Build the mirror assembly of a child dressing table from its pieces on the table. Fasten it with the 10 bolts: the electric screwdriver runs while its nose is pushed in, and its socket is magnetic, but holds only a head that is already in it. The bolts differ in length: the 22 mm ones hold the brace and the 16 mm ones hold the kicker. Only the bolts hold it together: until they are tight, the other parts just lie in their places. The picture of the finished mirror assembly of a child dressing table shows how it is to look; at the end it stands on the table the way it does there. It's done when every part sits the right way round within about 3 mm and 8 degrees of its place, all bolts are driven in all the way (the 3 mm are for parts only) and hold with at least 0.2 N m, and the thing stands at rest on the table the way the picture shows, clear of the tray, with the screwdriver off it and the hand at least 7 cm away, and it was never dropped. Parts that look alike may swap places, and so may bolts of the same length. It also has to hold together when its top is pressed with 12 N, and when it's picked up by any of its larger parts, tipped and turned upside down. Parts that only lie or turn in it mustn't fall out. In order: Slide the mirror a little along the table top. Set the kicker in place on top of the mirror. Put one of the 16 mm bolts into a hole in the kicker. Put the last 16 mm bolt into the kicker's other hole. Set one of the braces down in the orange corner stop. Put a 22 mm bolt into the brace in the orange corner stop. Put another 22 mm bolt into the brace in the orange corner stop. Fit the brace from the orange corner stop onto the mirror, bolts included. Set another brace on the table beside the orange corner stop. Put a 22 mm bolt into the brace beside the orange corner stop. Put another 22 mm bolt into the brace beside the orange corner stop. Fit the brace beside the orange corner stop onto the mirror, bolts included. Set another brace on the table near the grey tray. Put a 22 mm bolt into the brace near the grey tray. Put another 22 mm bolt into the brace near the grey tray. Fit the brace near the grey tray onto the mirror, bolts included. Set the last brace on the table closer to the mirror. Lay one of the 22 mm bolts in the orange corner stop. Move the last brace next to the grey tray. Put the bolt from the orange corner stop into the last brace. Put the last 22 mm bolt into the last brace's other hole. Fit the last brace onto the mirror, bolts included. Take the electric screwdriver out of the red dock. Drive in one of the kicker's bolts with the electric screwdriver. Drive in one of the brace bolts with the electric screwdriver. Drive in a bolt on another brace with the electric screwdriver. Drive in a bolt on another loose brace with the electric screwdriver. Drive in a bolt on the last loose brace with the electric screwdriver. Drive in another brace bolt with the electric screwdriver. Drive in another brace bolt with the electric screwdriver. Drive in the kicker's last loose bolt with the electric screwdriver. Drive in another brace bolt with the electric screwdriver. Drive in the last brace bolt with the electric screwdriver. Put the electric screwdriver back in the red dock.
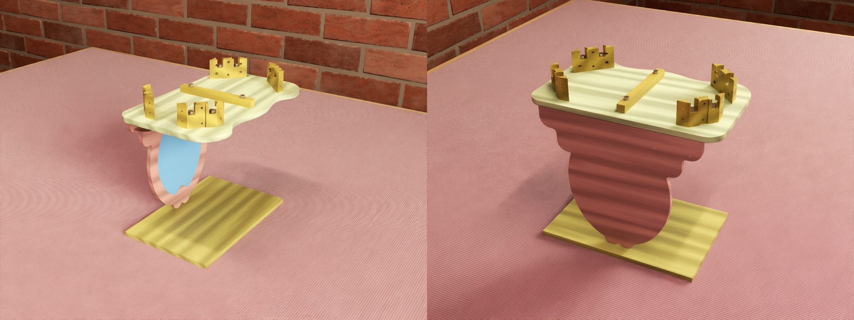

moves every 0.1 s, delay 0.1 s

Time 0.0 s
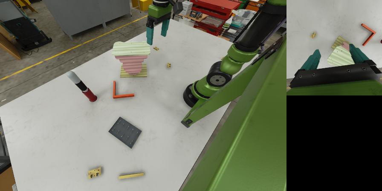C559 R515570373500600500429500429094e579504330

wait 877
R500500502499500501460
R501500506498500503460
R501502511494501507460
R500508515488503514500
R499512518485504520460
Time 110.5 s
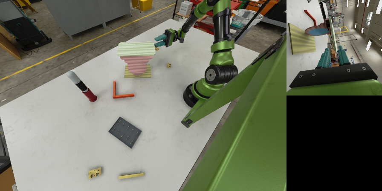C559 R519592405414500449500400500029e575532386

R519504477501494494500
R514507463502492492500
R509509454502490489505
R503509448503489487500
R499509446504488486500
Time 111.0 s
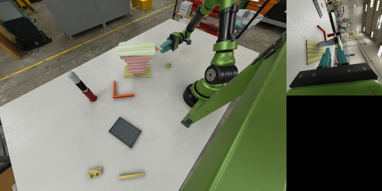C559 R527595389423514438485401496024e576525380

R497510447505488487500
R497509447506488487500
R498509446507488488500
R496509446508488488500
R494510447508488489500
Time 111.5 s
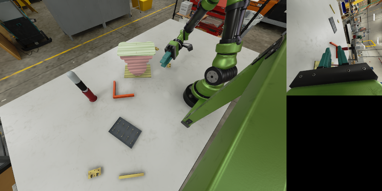C559 R526600360443538427465409480024e570514363

R494509448509488489500
R495509448510489490500
R494508449510489491500
R493508449510489492500
R493508449511489492500
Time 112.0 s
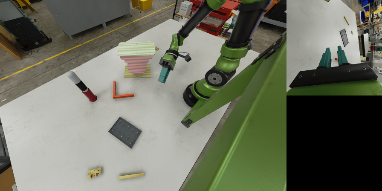C559 R523605331469560426455422456024e569507344

R492509449512488493500
R491509450512488494500
R489509451512489495500
R488509451513489496500
R488509451513489497500
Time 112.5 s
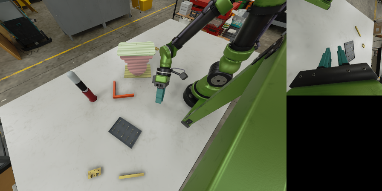C559 R518611304492578438459440431024e571505332

R488509451513489498500
R488509452513489498500
R488510453513489499500
R487510454513489500500
R486510454513489501500
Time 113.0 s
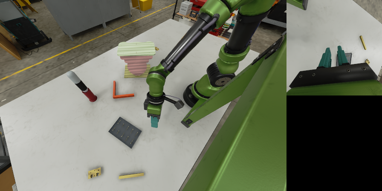C559 R512616278506591459474462411024e559507327

R486510455513489502500e469516473
R486510456513489503500e469519473
R487510457512489504500e470522474
R488509459511490505500e473523474
R489508462510491505500e473526478
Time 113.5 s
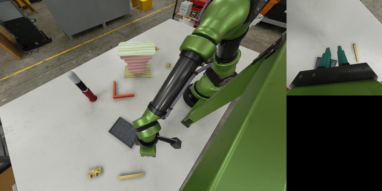C559 R505621254507598484496484401024e542517313

R490509465509492504500e470530483
R489509468507493504500e469534486
R489509470506494504500e471536487
R490511474504496503500e475535489
R493513481e481529492
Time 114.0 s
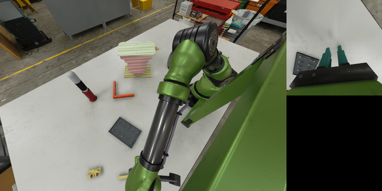C559 R499626236502600499509499400024e527534303

R495514489e487521496
R498513496500500501500e491514500
R500510499
hold
hold
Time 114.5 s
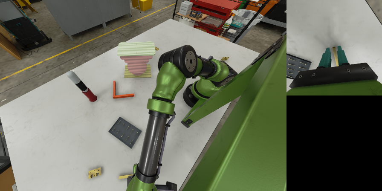C559 R498632232500600500510500401024e520545300

hold
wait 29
R500502500
R500504501e496505503
R501505501
R500505500e495507503
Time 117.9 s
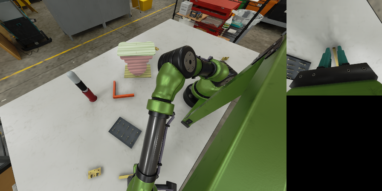C559 R498633232500600500510500401024e520546301

R500504499
hold
hold
R500500500500499500494
hold
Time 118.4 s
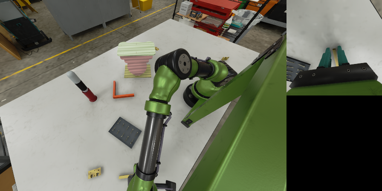C559 R498635232500600500510500401024e518548301

hold
hold
hold
R500500500500501500494
hold
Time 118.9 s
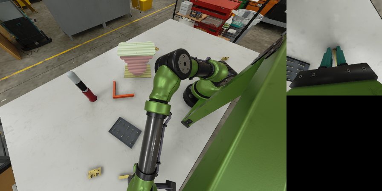C559 R498635232500600500511500401018e518548301

R500500500500500500497
hold
R500500500500500500497
hold
hold
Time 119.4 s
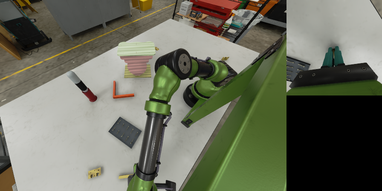C559 R498635232500600500510500401009e518548301

R500500500500500500504
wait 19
R500497500
R500492499e499499503
R500487501
R500484506e498497510
R502481514503501499500e497496514
R504480527508503498500
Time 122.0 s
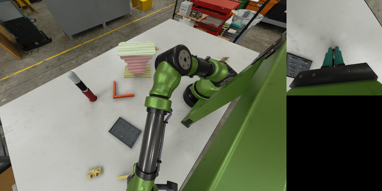C559 R498630233500600500510500401009e518546304

R506479539512505496500e505484514
R507478547515506495500
R508478550517507494500
R509478551518507494500
R509479552519507494500
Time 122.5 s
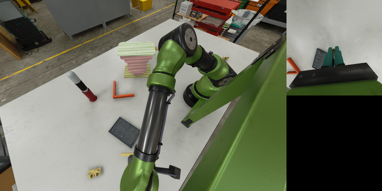C559 R501618253508597521502521402009e521538311

R508480554519507494500e510484510
R508481554518507494500
R508482553518507494500
R507483553518507494500
R507482553518507494500
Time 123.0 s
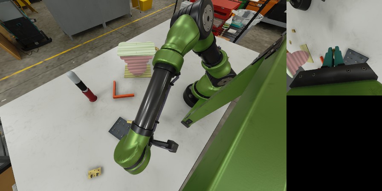C559 R506608282522584549494552415009e527529317

R507481553519507495500
R507481553519507495500
R507481553518507494500
R508481553518507494500
R509482552518507494500
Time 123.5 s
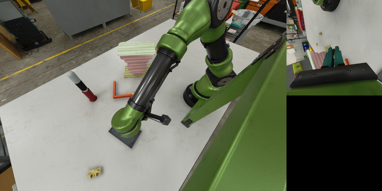C559 R509598310537562569490577437009e533522319

R509483552518507494500
R509484552518507494500
R509484551518507495500
R509485550518507495500
R509486550518507494500
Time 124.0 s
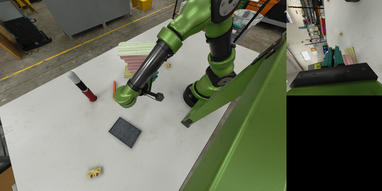C559 R514589338552533579492594466009e536520321

R508487548517507494500
R506489545516506495500
R503493540513505496500
R503498533508503497500
R502504525505501498500
